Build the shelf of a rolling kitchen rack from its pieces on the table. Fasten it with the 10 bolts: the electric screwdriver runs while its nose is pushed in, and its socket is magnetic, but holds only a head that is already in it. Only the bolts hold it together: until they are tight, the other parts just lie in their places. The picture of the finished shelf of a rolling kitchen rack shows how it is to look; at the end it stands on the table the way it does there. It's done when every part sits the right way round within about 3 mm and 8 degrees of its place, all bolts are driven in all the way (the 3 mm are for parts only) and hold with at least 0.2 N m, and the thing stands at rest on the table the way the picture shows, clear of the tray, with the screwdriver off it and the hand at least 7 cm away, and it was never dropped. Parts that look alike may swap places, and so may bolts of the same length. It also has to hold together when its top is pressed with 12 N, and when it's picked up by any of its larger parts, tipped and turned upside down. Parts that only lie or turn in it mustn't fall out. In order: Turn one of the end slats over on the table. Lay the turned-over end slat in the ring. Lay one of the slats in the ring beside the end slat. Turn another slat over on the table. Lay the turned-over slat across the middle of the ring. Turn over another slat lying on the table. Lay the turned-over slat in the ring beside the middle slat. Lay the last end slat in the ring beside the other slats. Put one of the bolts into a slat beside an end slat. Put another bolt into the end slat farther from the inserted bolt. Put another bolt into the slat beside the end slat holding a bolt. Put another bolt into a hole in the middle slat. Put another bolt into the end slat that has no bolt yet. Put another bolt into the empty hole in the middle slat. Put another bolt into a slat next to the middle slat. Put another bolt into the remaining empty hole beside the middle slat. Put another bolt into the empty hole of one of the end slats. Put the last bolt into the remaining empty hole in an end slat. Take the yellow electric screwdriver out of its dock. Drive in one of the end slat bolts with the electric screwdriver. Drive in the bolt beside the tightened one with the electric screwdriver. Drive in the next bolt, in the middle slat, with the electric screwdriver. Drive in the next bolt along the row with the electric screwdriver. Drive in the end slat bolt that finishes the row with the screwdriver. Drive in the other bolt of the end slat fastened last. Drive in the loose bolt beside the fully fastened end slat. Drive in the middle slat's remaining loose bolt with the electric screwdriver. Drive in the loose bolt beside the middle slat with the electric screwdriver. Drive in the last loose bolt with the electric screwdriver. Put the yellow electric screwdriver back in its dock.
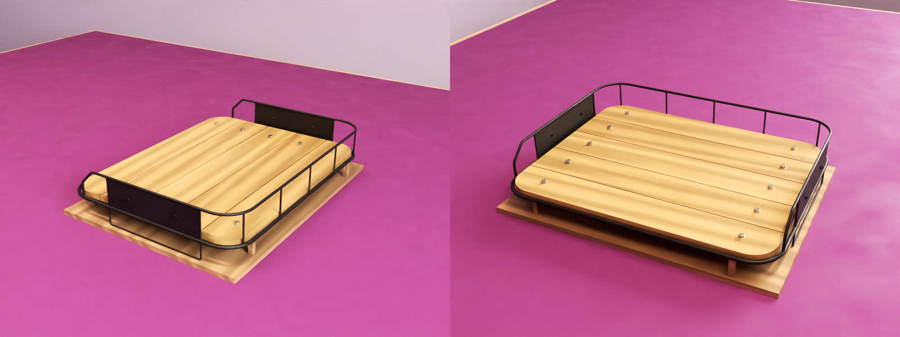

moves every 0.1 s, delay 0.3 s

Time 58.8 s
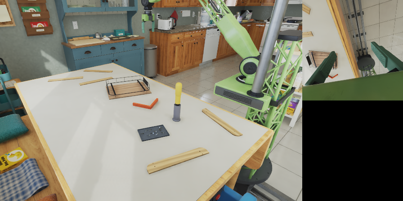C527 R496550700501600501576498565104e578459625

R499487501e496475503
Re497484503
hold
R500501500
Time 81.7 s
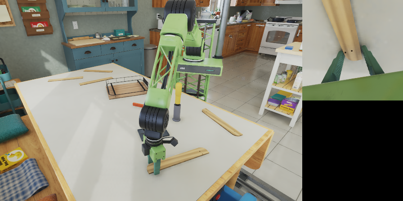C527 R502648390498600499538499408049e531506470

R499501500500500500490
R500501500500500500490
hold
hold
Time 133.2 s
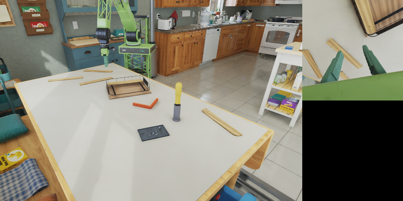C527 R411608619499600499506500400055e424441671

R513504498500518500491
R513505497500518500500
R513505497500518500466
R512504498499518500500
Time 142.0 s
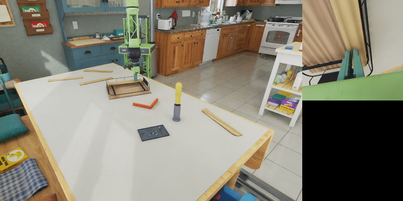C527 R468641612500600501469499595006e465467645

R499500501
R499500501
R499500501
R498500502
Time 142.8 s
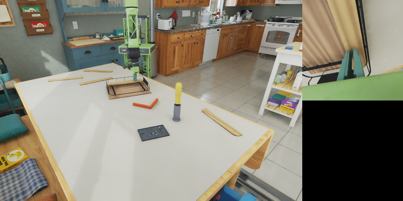C527 R467641613500600501469499595007e464467645

R500500501
hold
hold
hold
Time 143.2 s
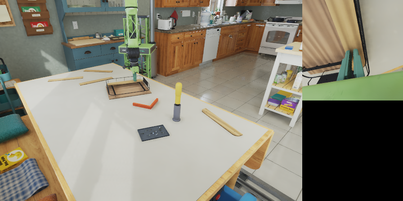C527 R467641613500600501469499595008e464466645

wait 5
R500498500
R500496500
R500494499
R501493497
R501487495
R502480493500500500512
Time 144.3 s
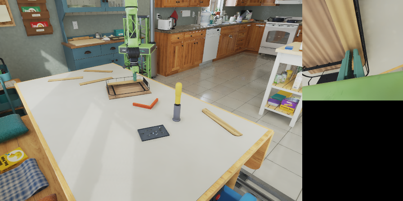C527 R467641613500600501469499595008e464466646

R502472492
R503467491500500500530
R502464494
R502462497500500500525
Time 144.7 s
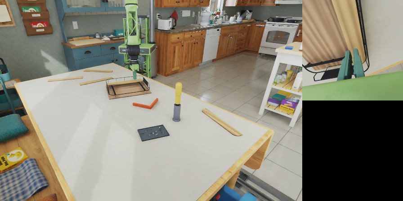C527 R467635611500600501469499595010e464462649

R501460498
R501463499
R500472499
R500482500
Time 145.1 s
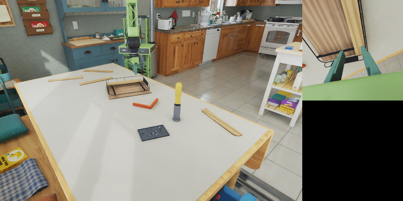C527 R468619609500600500469500595053e463451658

R500492500
hold
hold
hold
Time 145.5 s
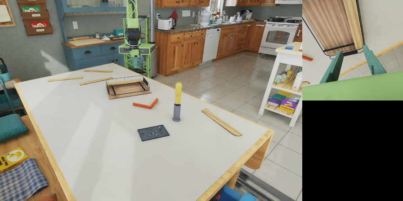C527 R468606609500600500469500595056e463442667

hold
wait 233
B502501497
B504504493
B505508488
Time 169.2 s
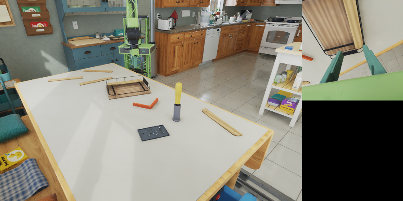C527 R468606609500600501469499595056e463442667

B507510483
B510513478
B512517473
B514520468
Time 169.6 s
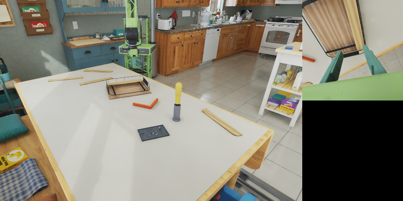C527 R464606606500600500472499596056e460442664

B515524464
B516528459
B518532456
B519536452
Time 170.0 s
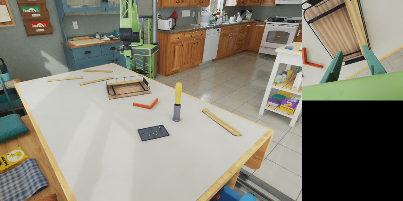C527 R452606598500600501481499598056e455443656

B520540448
B520544444
B519549441
B518553439
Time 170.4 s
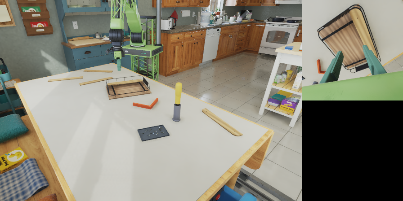C527 R436606588500600501496499600056e447442645

B517557436
B515561434
B512564432
B509567431
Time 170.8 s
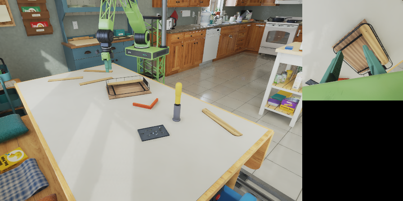C527 R420606580500600501512499599056e440442637

B506569429
B502570429
B498570428
B495570428
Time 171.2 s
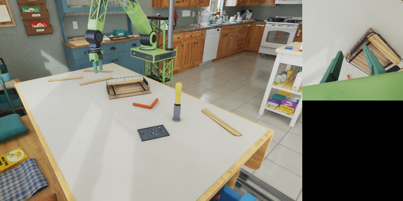C527 R401606576500600501535499594056e433442625

B491570429
B487568430
B484566430
B481563431
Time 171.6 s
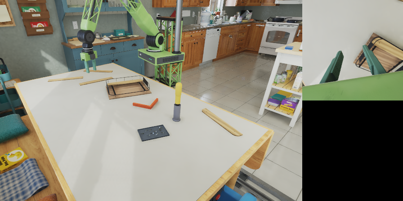C527 R390606579500600500552499585056e431442621

B478559433
B476555436
B475551438
B475547440
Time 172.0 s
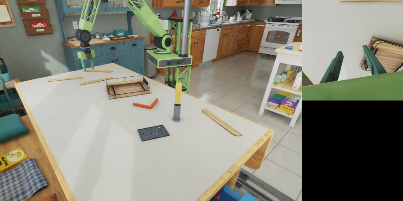C527 R384606588501600500569499573056e432443620

B475542443
B475537447
B475533451
B476530454
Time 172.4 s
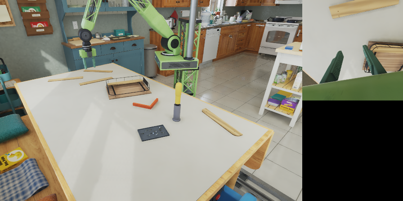C527 R383606603501600500582499557056e437442625

B478526458
B480521463
B483518467
B485515472
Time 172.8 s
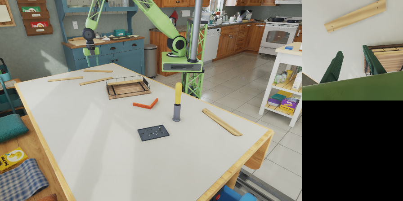C527 R386606614501600500589499546056e442442628

B487511477
B490509481
B493507486
B495504491
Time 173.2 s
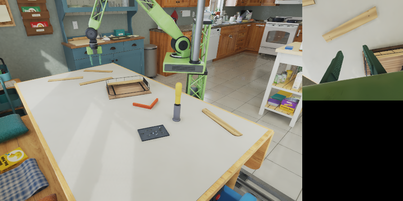C527 R389606624501600500593499537056e446443633

hold
hold
hold
hold
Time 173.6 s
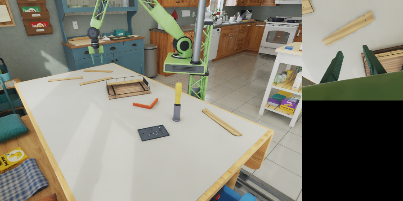C527 R391606628500600500594499534056e449442636

hold
hold
hold
hold
hold
